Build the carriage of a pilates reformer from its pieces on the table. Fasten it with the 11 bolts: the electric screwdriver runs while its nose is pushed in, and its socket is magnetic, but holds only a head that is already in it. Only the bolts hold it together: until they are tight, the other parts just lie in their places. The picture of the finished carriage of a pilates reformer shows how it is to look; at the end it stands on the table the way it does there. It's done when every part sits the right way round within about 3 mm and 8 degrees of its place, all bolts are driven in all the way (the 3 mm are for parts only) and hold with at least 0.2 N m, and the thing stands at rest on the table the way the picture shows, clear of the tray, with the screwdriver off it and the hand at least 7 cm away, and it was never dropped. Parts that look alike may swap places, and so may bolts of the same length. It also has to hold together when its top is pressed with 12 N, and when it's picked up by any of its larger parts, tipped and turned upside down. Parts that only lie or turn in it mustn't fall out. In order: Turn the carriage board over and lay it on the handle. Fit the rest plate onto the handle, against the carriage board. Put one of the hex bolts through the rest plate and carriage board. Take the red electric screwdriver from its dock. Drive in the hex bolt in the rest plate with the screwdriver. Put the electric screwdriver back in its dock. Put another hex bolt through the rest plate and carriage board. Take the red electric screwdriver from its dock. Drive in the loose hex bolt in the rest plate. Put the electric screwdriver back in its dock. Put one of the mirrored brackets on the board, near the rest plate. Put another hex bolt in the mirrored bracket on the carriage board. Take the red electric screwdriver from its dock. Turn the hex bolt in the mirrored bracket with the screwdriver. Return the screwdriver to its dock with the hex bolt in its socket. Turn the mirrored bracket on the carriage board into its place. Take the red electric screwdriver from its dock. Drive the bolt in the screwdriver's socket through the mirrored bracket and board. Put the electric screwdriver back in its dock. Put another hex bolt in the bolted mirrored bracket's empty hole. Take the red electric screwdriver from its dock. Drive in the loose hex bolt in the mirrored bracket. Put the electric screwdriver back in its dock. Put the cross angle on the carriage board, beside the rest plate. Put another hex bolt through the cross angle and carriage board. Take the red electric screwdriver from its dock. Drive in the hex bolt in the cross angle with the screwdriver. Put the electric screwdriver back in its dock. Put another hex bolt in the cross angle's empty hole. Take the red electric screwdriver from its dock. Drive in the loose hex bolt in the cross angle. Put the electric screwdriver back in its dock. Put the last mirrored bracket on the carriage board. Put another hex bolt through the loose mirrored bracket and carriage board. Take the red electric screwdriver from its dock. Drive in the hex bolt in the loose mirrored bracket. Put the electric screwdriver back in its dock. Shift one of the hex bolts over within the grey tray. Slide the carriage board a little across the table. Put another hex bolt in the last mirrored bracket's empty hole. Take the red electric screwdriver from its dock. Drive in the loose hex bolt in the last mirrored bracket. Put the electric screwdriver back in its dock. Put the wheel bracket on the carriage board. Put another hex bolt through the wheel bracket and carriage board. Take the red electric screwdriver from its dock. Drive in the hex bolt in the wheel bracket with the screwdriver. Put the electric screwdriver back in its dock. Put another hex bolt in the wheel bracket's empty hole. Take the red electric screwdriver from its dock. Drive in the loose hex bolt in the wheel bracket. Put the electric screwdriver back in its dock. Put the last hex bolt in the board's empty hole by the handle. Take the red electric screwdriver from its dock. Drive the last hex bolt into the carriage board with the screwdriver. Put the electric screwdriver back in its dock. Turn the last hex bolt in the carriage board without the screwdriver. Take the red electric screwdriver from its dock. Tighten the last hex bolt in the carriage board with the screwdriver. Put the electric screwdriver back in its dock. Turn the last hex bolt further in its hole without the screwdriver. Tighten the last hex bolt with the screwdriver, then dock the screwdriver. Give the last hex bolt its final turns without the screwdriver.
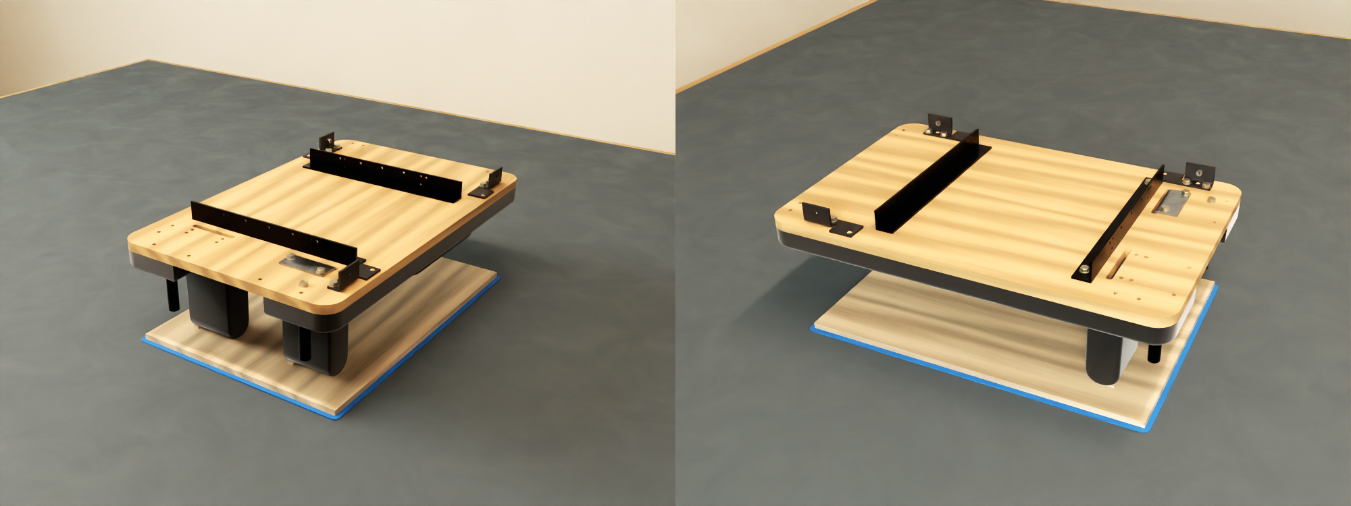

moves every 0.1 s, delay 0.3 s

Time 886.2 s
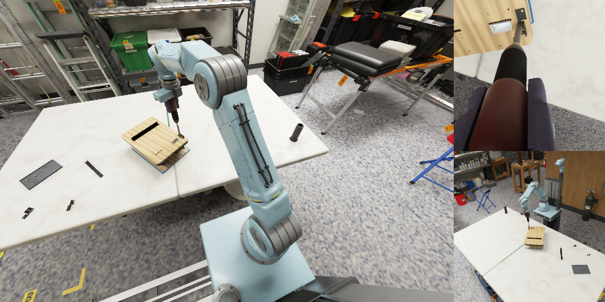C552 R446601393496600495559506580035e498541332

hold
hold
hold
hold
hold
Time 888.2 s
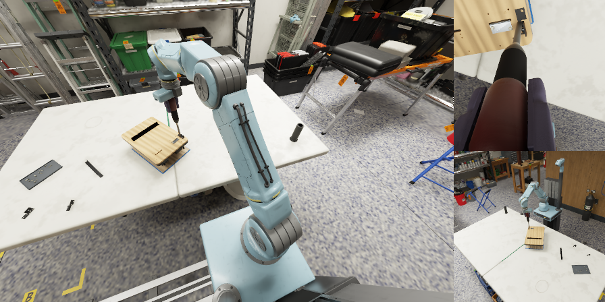C552 R446601393497600494559506580035e498541332

hold
hold
hold
hold
hold
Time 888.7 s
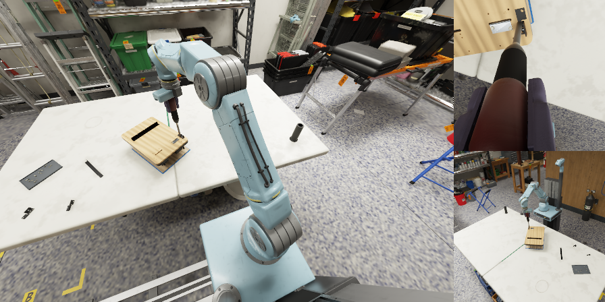C552 R446601393497600494559506580035e498541332

hold
hold
hold
hold
hold
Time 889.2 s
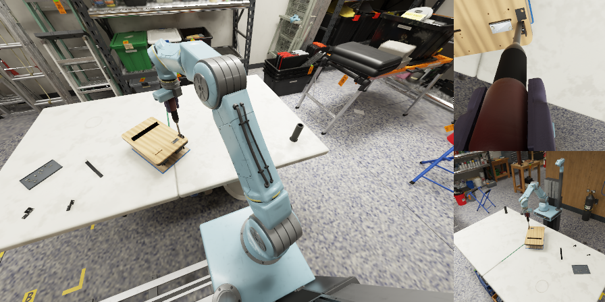C552 R446601393497600494559506580035e498541332

hold
hold
hold
hold
hold
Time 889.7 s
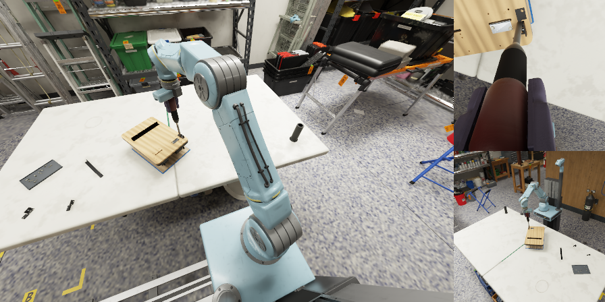C552 R446601393497600494559507580035e498541332

hold
hold
hold
hold
hold
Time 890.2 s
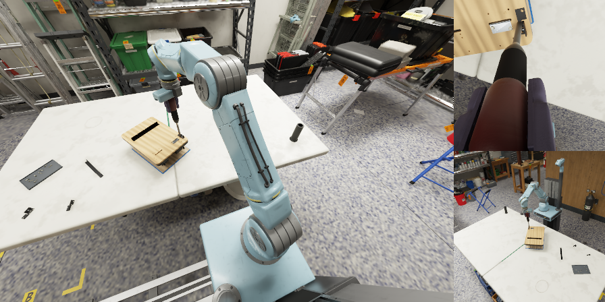C552 R446601393497600494559506580035e498541332

hold
hold
hold
hold
hold
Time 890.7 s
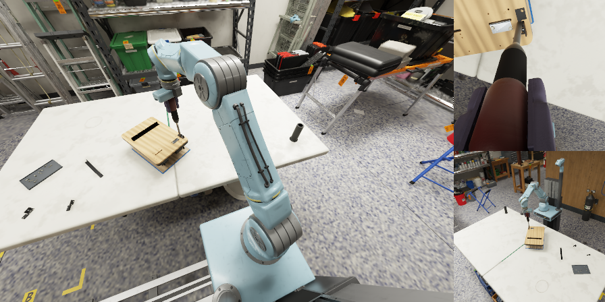C552 R446601393497600494559506580035e498541332

R499501501500495500500
R498501502500487499500
R498501502500488499500
hold
R500501500
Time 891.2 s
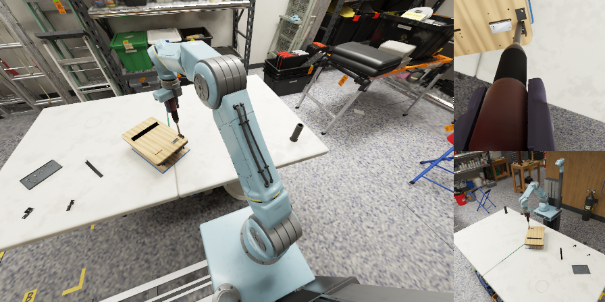C552 R446601393497600494557507582035e498541333

hold
hold
hold
hold
hold
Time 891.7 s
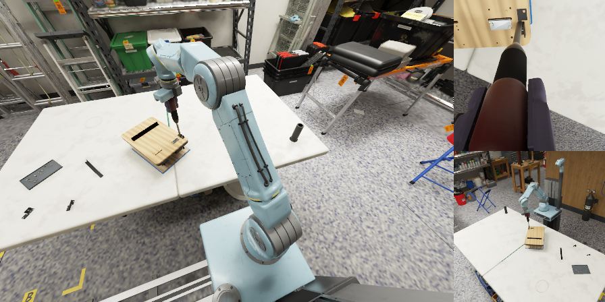C552 R445601393497600494548507587035e497542333

hold
hold
hold
hold
hold
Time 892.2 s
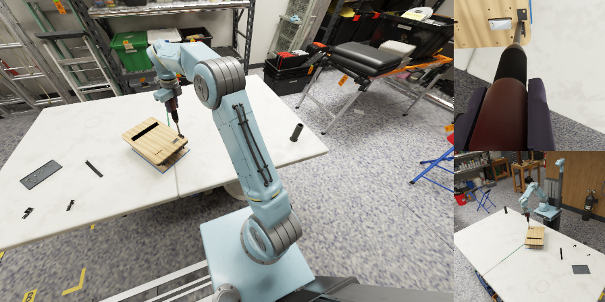C552 R445601393497600494548507587035e497542333

hold
hold
hold
R500501500501499499500
R499501501500493499500
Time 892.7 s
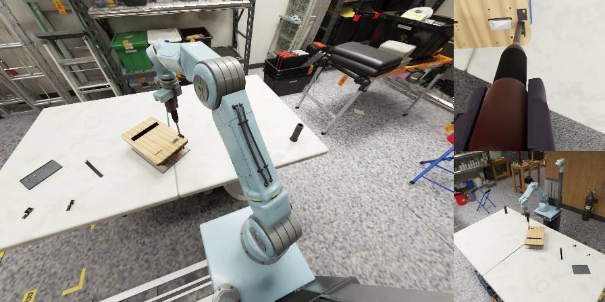C552 R445601393497600494548507587035e497542333

R498501502500486500500
R497501501500483499500
R496501501501482499500
R497501500500488499500
R499501500500495499500
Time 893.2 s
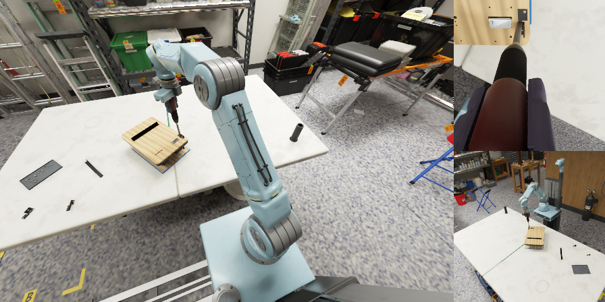C552 R445601394498600494539507592035e497543334

hold
hold
hold
hold
hold
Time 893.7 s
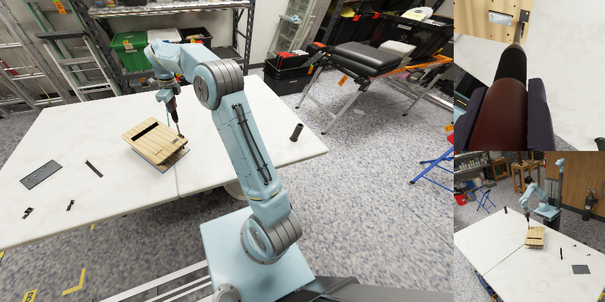C552 R444601394498600494522506597035e497544335

hold
R499501500500499499500
R498501500500493498500
R496501500500485498500
R495501500500482498500
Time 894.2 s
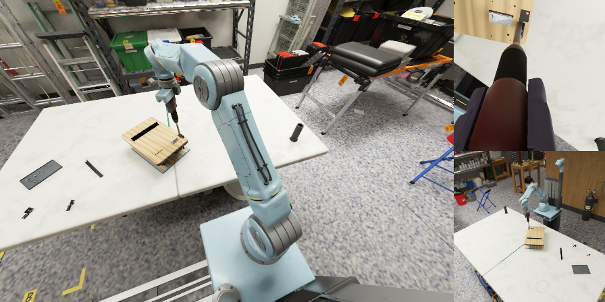C552 R444601394498600494522506597035e497544335

R495500500500482499500
R495500500501481498500
R495500500501483498500
R496500499501490498500
hold
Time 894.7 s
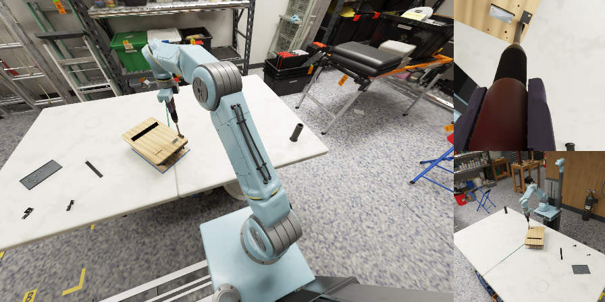C552 R442601394500600494497506600035e496545336

R499500500501499498500
hold
hold
hold
hold
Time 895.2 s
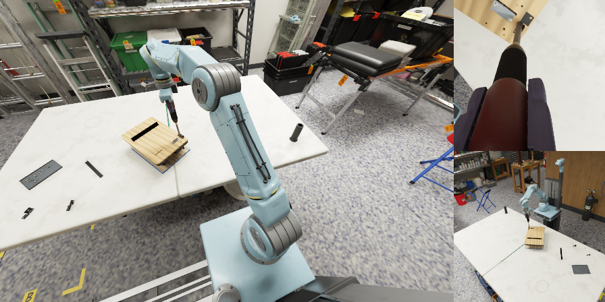C552 R441601394500600494480506598035e495546337

hold
hold
hold
hold
hold
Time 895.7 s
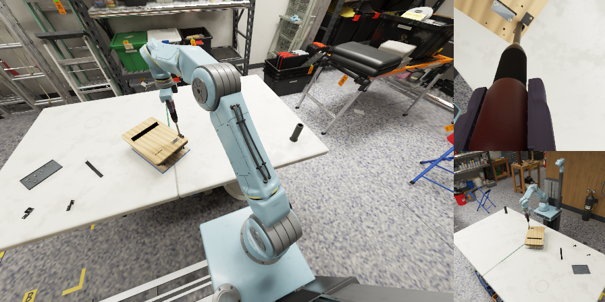C552 R441601394500600494480506598035e495546337

hold
hold
hold
hold
hold
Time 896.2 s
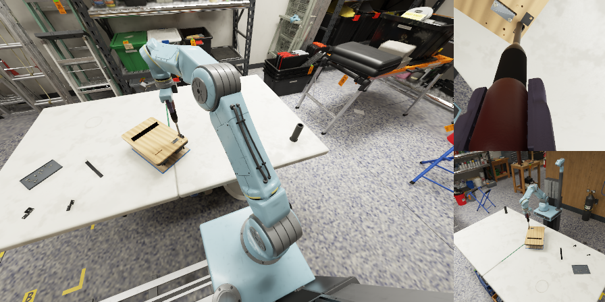C552 R441601394500600494480506598035e495546337

hold
hold
hold
hold
hold
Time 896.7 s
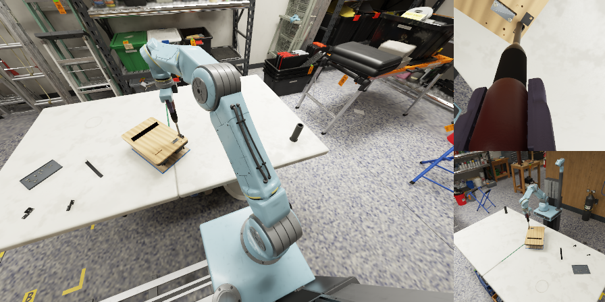C552 R441601394500600494480506598035e495546337

R499501500
hold
hold
hold
hold
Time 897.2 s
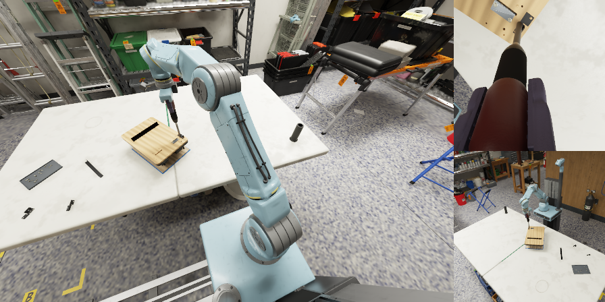C552 R441601394500600494480506598035e495546337

hold
hold
hold
hold
hold
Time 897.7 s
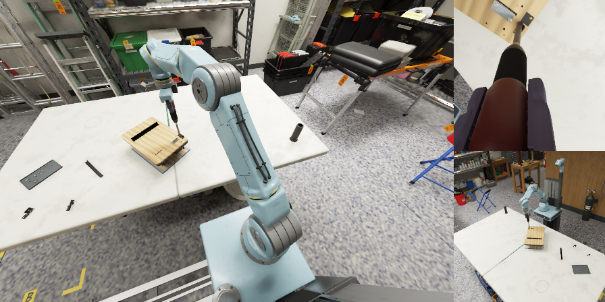C552 R441601394500600494480506598035e495546337

hold
hold
hold
hold
hold
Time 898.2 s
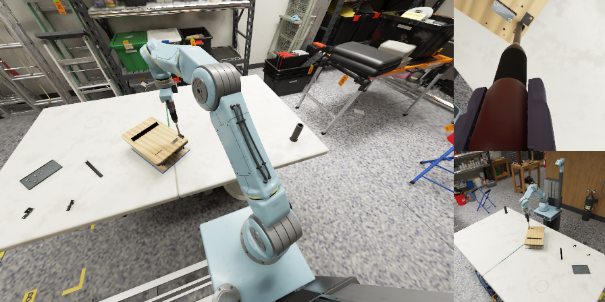C552 R441601394500600494480506598035e495546337

hold
hold
hold
hold
hold
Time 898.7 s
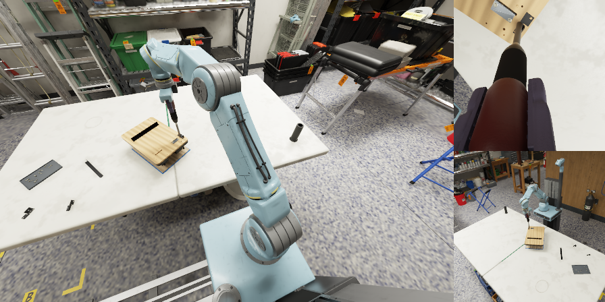C552 R441601394500600494480506598035e495546337

hold
hold
hold
hold
hold
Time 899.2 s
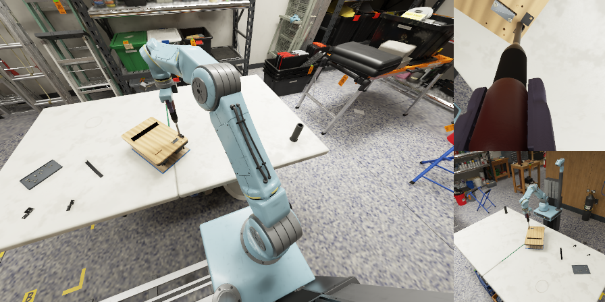C552 R441601394500600494480506598035e495546337

hold
hold
hold
hold
hold
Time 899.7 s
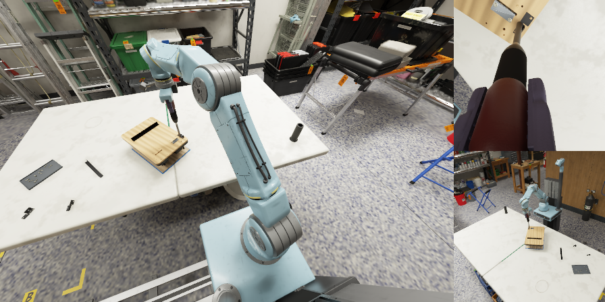C552 R441601394500600494480506598035e495546337

hold
hold
R500501500501507498500
R502501500501514498500
R503500500501517498500
